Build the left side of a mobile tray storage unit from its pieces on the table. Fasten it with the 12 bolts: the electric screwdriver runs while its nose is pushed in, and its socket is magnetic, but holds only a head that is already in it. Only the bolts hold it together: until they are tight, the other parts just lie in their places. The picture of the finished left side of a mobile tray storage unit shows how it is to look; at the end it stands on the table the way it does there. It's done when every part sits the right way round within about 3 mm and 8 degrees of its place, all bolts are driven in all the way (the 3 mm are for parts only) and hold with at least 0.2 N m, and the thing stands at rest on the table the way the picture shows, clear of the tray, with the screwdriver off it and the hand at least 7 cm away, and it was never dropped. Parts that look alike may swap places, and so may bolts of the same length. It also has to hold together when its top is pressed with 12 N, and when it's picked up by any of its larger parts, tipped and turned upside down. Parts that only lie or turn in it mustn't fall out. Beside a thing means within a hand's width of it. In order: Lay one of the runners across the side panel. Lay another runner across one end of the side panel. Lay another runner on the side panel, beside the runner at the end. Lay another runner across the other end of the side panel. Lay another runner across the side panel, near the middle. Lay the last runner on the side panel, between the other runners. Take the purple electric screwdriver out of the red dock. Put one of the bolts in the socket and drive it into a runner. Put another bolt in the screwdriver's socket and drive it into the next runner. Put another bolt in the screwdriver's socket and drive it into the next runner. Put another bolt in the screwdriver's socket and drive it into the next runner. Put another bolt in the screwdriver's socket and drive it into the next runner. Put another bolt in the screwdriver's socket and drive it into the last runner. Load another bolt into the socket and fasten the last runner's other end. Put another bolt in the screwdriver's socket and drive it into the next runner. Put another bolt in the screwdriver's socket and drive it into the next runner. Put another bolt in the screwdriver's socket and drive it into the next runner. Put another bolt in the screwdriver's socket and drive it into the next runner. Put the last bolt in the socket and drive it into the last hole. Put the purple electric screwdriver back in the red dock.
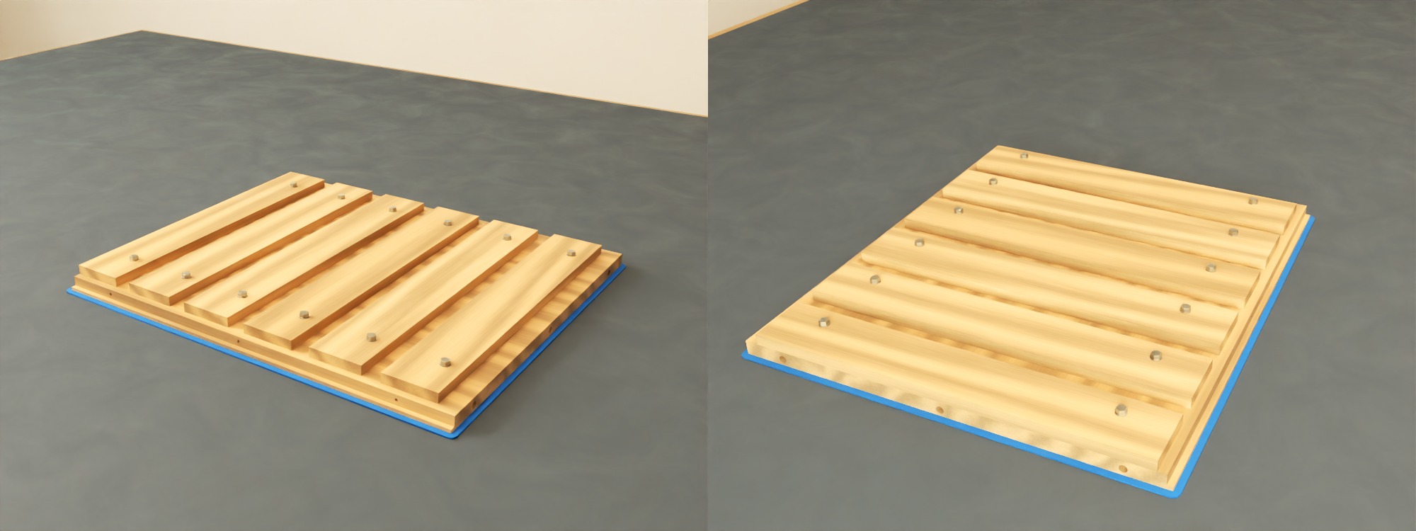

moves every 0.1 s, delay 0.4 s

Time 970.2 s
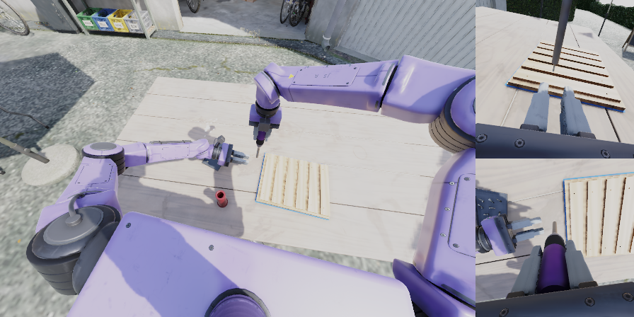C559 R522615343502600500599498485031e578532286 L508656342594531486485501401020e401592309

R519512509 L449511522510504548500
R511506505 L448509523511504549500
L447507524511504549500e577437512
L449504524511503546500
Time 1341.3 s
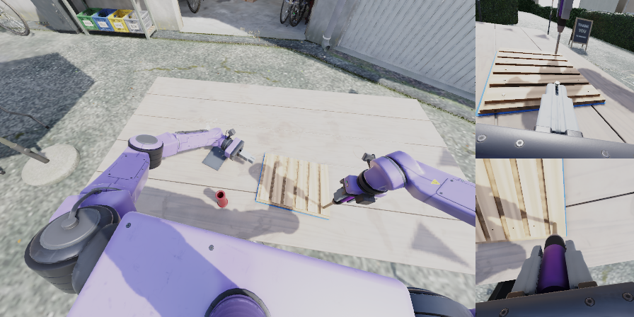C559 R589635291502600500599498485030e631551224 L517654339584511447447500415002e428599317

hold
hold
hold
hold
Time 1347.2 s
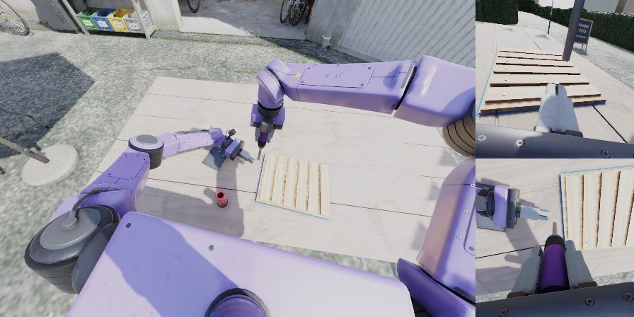C560 R518609338503600500599497485030e579531285 L517655339584511447447500415002e428599316

hold
hold
hold
hold
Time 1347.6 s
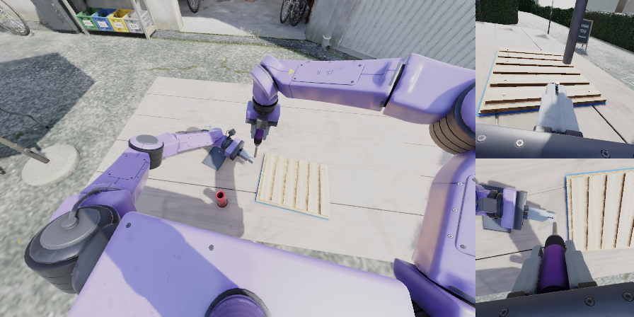C559 R516609339502600500599498485030e578532285 L517655339584511447447500415002e428599316

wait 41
R500501500
R500503501
R501509502
R501514504
R501516503
R501514502
R501511501
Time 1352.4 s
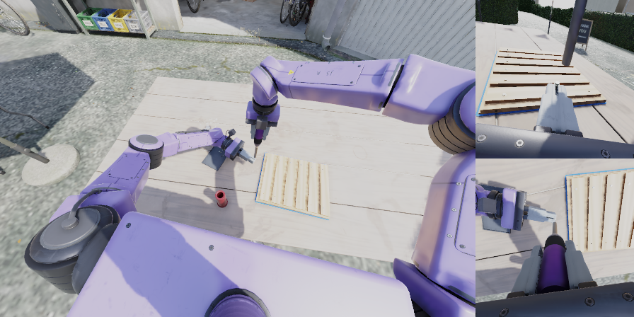C559 R516610339502600500599498485030e578532286 L517655339584511447447500415002e428599316

R501508500
R500507500 L500499499
R501506500 L500498500500500499500
R500506500
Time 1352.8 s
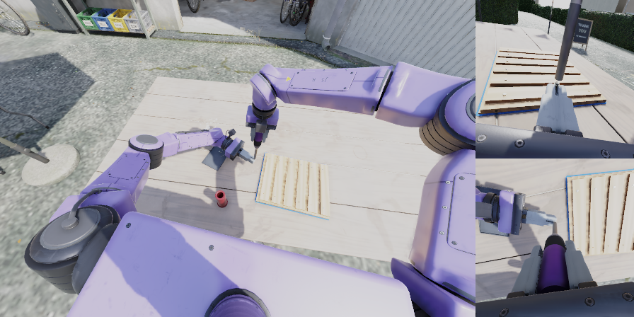C560 R517615340502600500599498485030e578535287 L517655339584511447447500415002e428599316

L500497500
hold
hold
hold
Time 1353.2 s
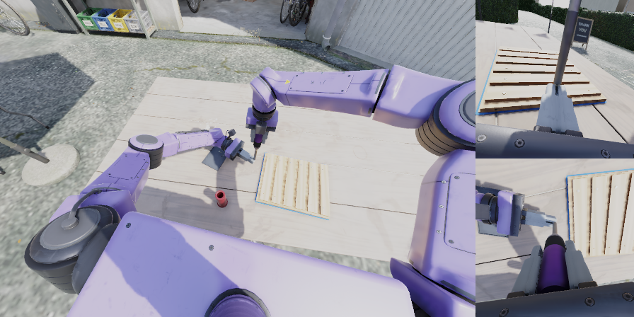C559 R517617340502600500599498485030e578536287 L517655339584512447447500415002e428599316

hold
hold
R501500499
R501499499
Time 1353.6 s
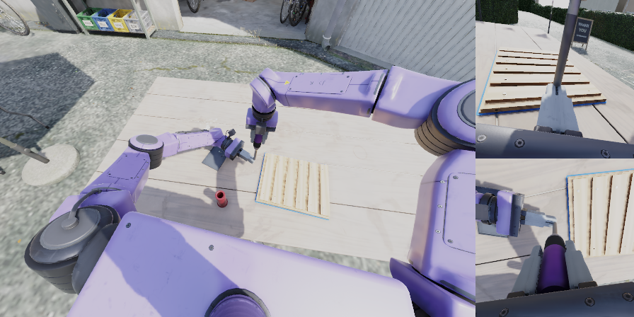C559 R517617340502600500599498485030e577536288 L517655339584512447447500415002e428599316

R500498499
hold
R500500500
hold
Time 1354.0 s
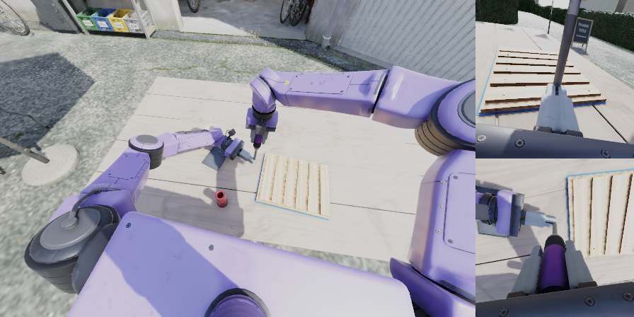C560 R517616340502600500599498485030e578536287 L517655339584511447447500415002e428599316

hold
hold
hold
hold
hold
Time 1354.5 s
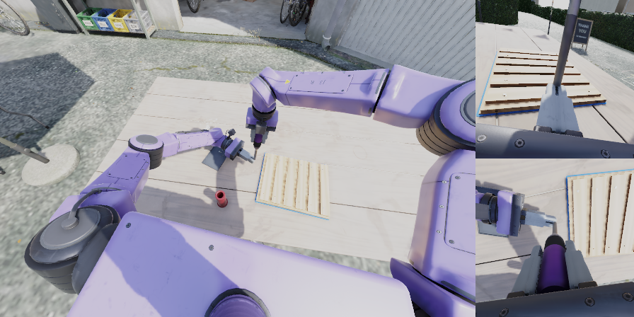C559 R517616340502600500599498485030e578535287 L517654339584511447447500415002e428599316

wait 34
L500500499500500500518
hold
hold
hold
R500497499 L499500500
R501491498 L493499504
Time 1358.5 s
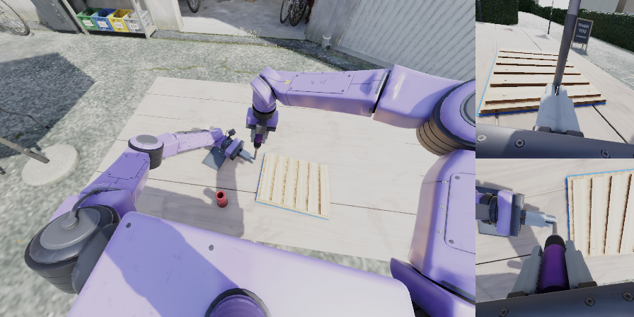C559 R517617340502600500599498485030e578536287 L517654339584511447447500415020e428599316

R504484496 L486499509501501502500
R516486487e517486487 L479502515507502511500
R531494476 L475506517514504521500e487472509
R544504465 L474509519521506530500
R551509459 L474512519524507534489
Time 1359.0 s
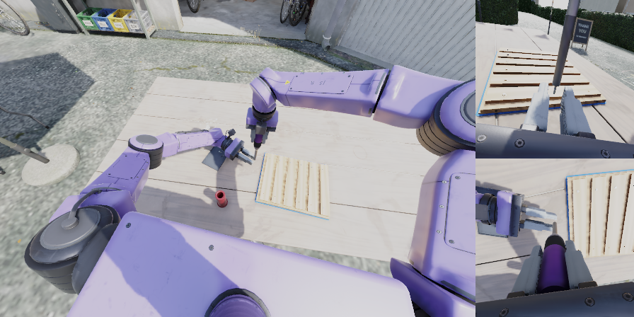C560 R517615340502600500599498485030e578535287 L516654339584511447447500415020e427599316

R552511457 L474512520527507536500
R552512457 L472512522528507536500
R552512458 L471511523529507536500e506448509
R552512458e544503457 L471509523530507535500
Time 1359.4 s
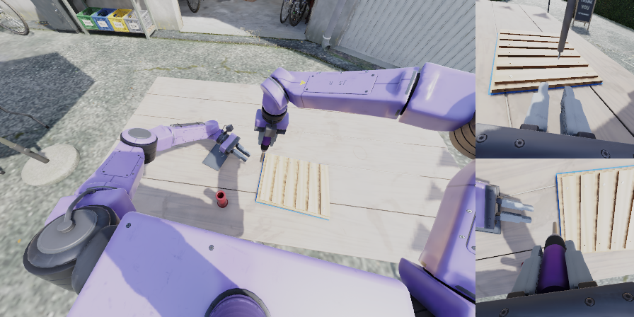C560 R527614332502600501599498485030e591531279 L508657345576538447443500418019e424588320

R553512458 L471508523530507534500e519451505
R553511458e540504451 L470505525531507534500
R553513458 L470506525531507533500
R551513459 L470506525532507532500
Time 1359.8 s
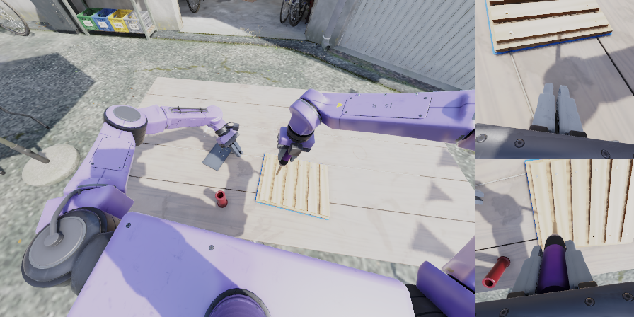C559 R544618319502600501599498485030e607531266 L499660352548579461436501423008e425571323

R546510464 L474502524529506528500
R540508468 L478500520525505524500
R529506476 L484499515519504518500
R520504484 L489500510513503512500
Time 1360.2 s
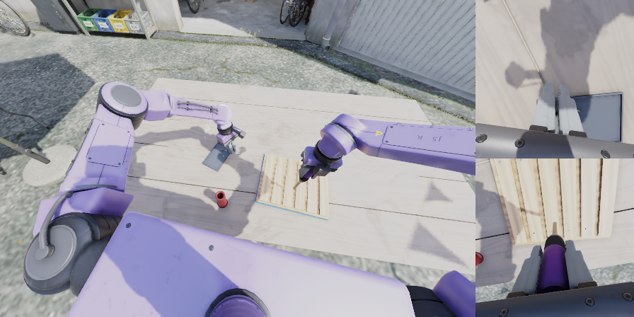C559 R562623305502600501599498485030e620535249 L489664360511599491430501429008e435557324

R510502492 L494500505507502507500
L497501502
R501499499 L499500501501500501500
L500500500
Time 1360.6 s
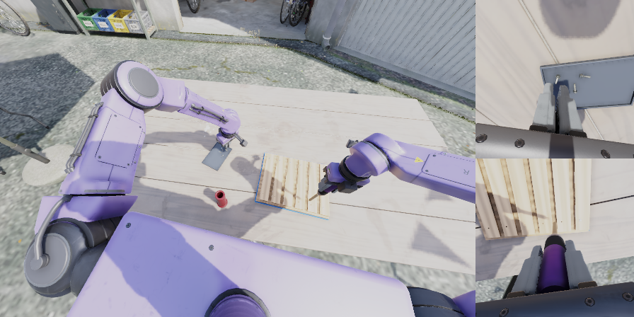C559 R574626295501600501599499485030e626541234 L482663367485597519425502433008e448548322

hold
hold
hold
hold
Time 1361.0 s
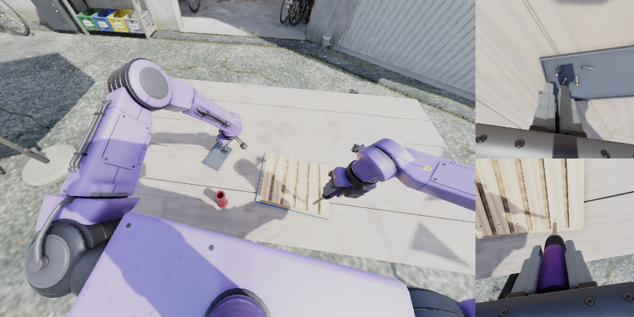C559 R576626293502600500599498485030e627542232 L481664368481595523425501434008e450548321

hold
hold
hold
hold
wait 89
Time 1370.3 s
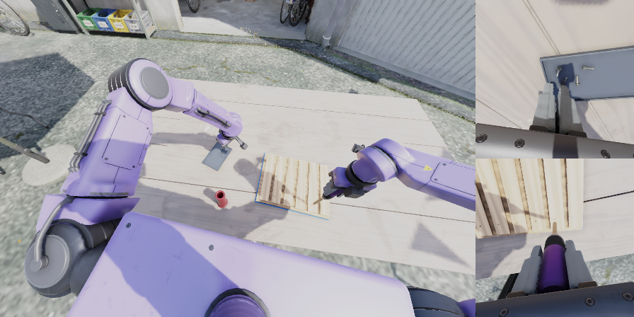C559 R576626293502600500599498485030e627542232 L481664368481595523425501434008e450548322

hold
hold
hold
hold
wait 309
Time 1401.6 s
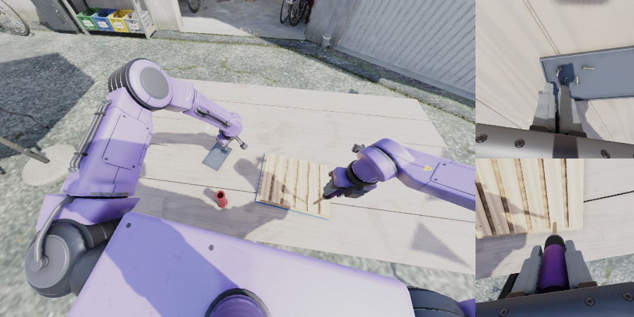C559 R576626293502600500599498485030e627542232 L481664368481595523425501434008e450548322

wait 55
L500500500500500500503
R500501500 L500503500500501500503
R500503501 L500507499500502500500
R500507501 L500513499500503500496
R500510502 L500517499500504500500
R500510502 L500517499
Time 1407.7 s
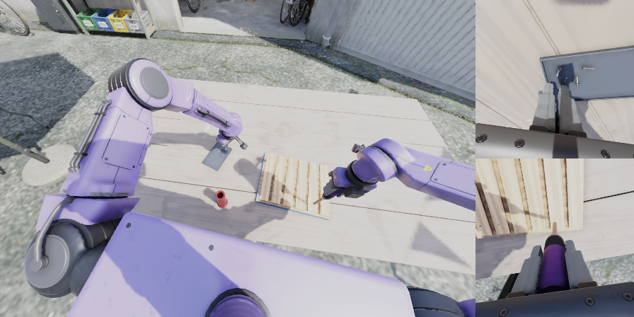C559 R576626293502600500599498485030e627542232 L481664368481595523425501434011e450548322

R500509501 L500512499
R500506501 L501507498501501500500
R500505499 L502503497
R500504499 L503501496
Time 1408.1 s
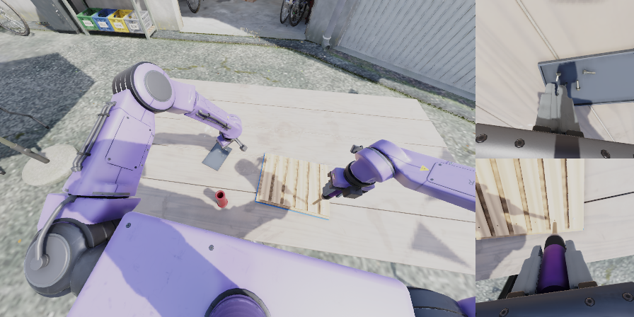C559 R577629294502600500599498485030e627542234 L481668368482595524422501437003e451551322

R500505499 L503500496
R500505500 L503500496
L504500496499500500500
R500501500 L503501497497500498500
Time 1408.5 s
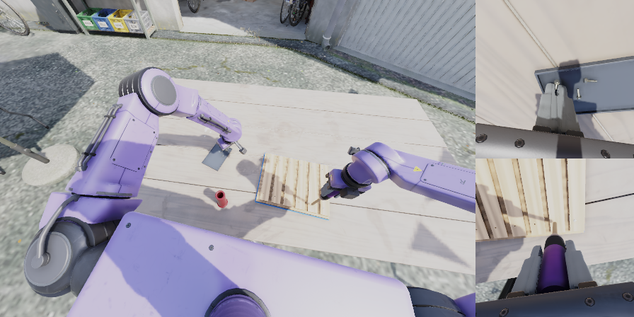C559 R577631294502600500599498485030e627543235 L482670367482595525422502438003e453552322

L501501498495500496500
L500502499494500495500
L499502500493500494500
L500502500493500494500
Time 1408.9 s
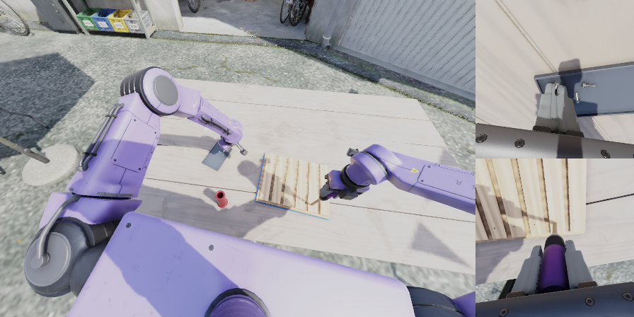C560 R576633294502600500599498485030e627543235 L483670366482595525422502438003e453552322

L500502500493500494500
L500502500493500494500
L499502500493500494500
L499502500493500495500
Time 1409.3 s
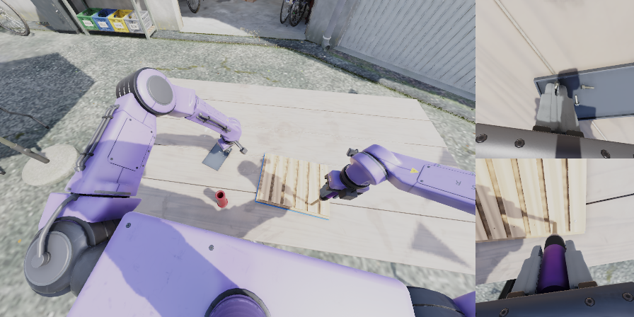C559 R577633294502600500599498485030e627543236 L483671366488598518422502438003e448554323

L499502500494500496500
L500501500496500497500
R500499500 L500501500497500498500
L500501500
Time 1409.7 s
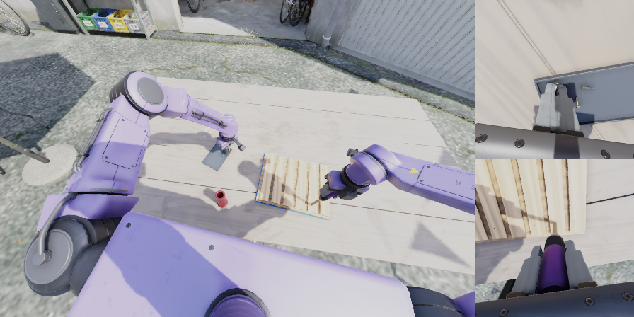C559 R577633294502600500599498485030e627543236 L483672366495599510422502438003e442557324

hold
hold
hold
hold
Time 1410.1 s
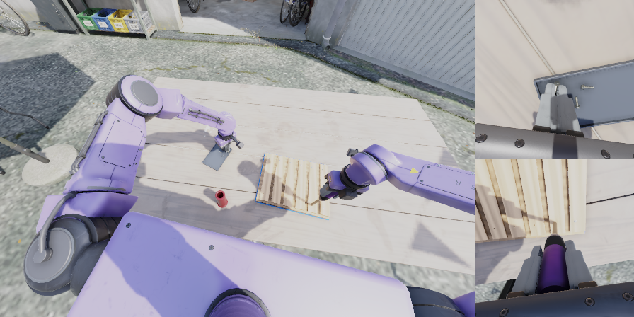C559 R577633294502600500599498485030e627543236 L483672366498600504422501438003e440559325

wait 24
L500501500500500500495
hold
R500500500
R500501500
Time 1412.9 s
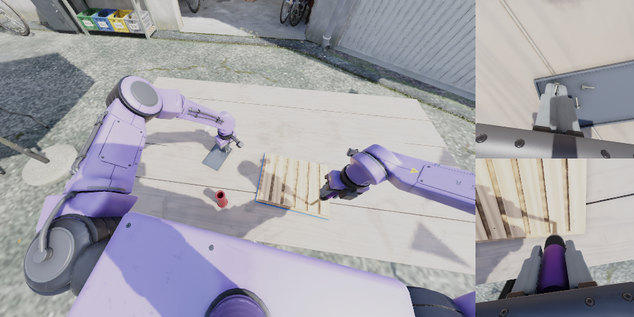C559 R577633294502600500599498485030e627543236 L483672366498600504422501438003e440559325

R500503500
R500505500
R500506500
R500506500 L500495499
L501487499499500499500e492493499
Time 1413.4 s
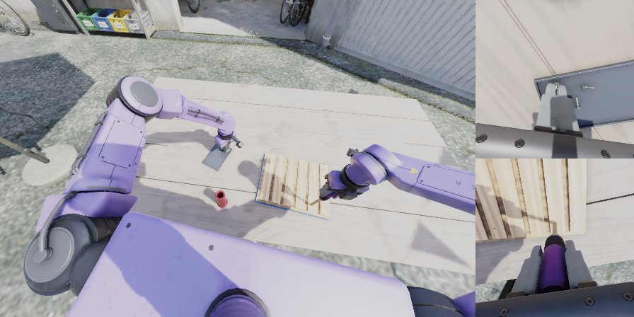C559 R577633294502600500599498485030e627543236 L483672366498600504422501438002e440559325

L508481493493498494500
L518481485484495486500
R501504500 L528486476474493478500
L534490472469492473500
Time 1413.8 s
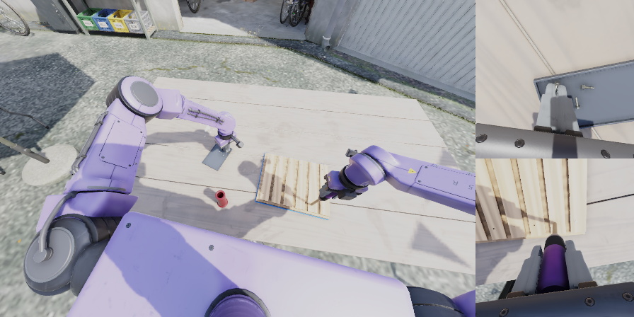C559 R577634294502600500599498485030e627543237 L483671365498600504422501438002e439558325

L536490471467491469500
L537489471467490468500e479548496
Re500500501 L537487472468490466500
R500504499 L537486473469490465500
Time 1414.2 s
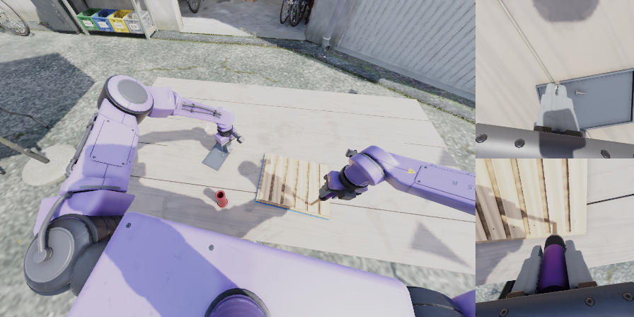C559 R577634294502600501599498485030e627543237 L489666360514598486426501433002e432563325

L537485474471490464500
L535485476472490464500
R501504500 L532486478474491466500
L527487482478492470500
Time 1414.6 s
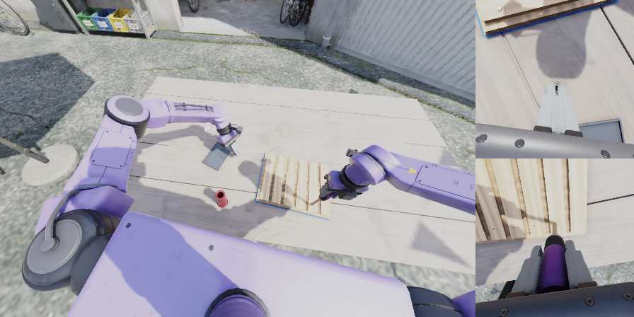C559 R577633294502600500599498485030e628543236 L501661350549575457433501425002e426577323

L521490486483493476500e506537486
R501504500 L514493491488495483500
L509496494493497490500
hold
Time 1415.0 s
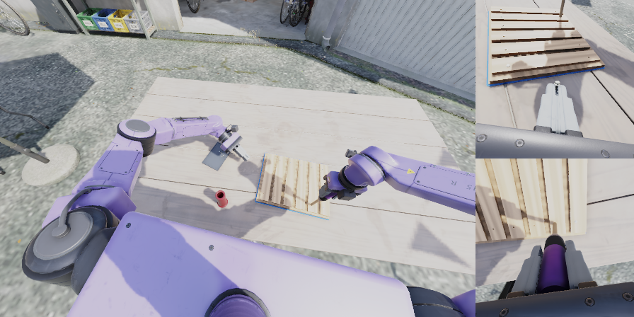C559 R577634294502600500599498485030e628543237 L512657342577534446442501419002e427593319

R501504500
hold
hold
hold
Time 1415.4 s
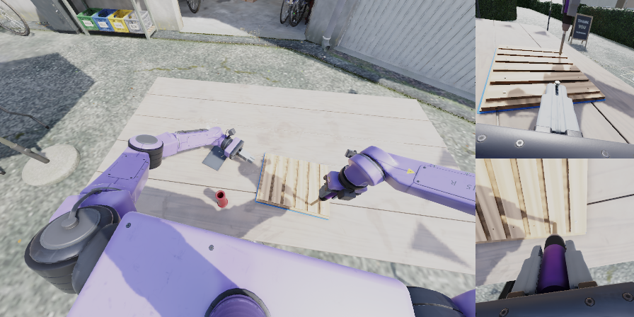C559 R577634294502600500599498485030e627543237 L517655339584512447446500416002e428600316

R501504500 L500500501
hold
hold
R501504500
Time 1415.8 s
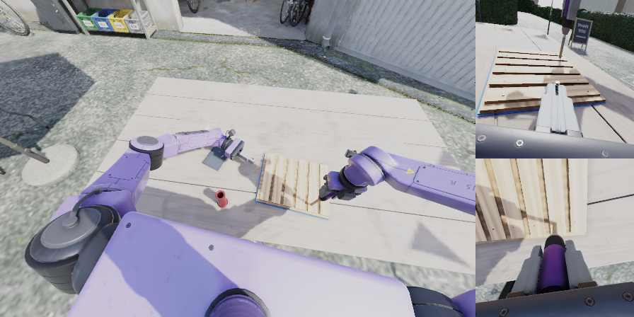C559 R577635294502600500599498485030e627543237 L517655339584511447447500415002e428600316

hold
hold
R501504500
hold
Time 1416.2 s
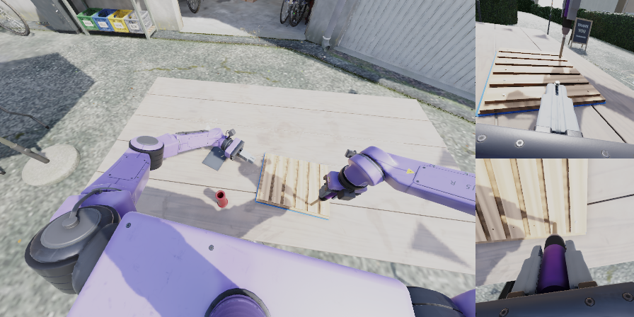C559 R577635294502600500599498485030e627543237 L517655339584511447447500415002e428600316

hold
R501504500
R501505500
hold
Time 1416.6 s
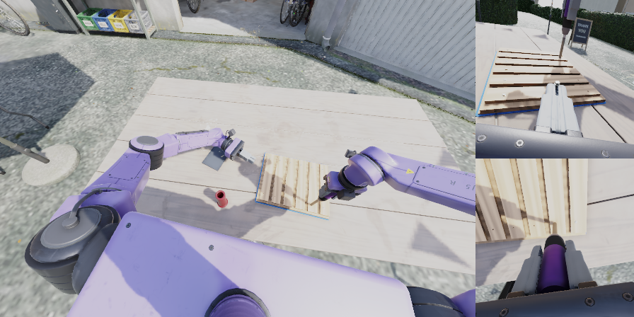C559 R577635294502600500599498485030e627543237 L517655339584511447447500415002e428600316

hold
hold
hold
hold
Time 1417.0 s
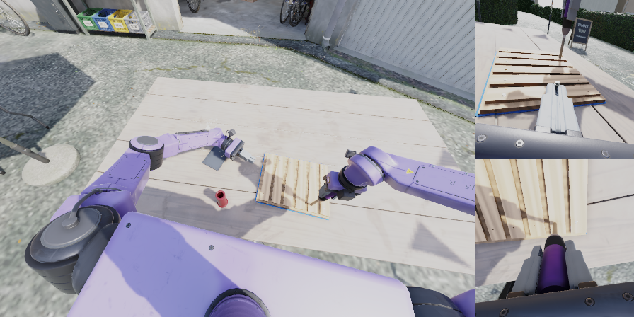C559 R577635294502600500599498485030e627543237 L517655339584511447447500415002e428600316

hold
hold
hold
hold
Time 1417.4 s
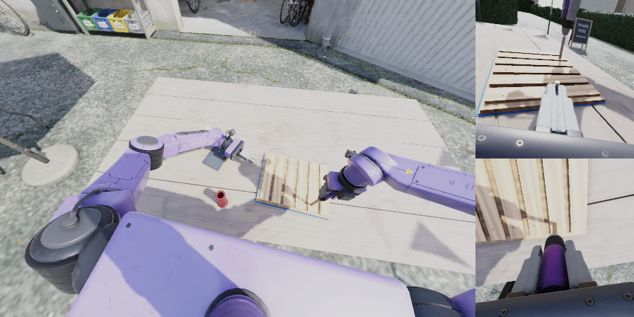C559 R577635294502600500599498485030e627543237 L517655339584511447447500415002e428600316

hold
hold
hold
hold
